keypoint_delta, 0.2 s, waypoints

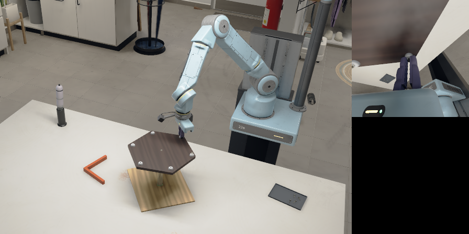R 83 1047 1443, 1 100 0, -39 0 92, 6. Base. Camera 1266, 3 56 83, 100 -6 0

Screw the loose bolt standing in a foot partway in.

R501503501489500503511500496
